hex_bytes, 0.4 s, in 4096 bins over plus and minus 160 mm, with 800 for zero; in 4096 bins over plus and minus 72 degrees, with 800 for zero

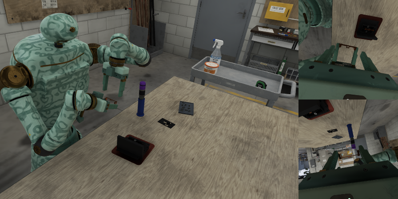R -138 550 878, 47 48 74, -84 0 54, 64. L -124 493 898, -11 98 -17, 85 0 -53, 80. Base. Camera 784, 4 50 86, 100 -9 0

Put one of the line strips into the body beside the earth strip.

80080080080080080073B8037EC956800800800460800800800
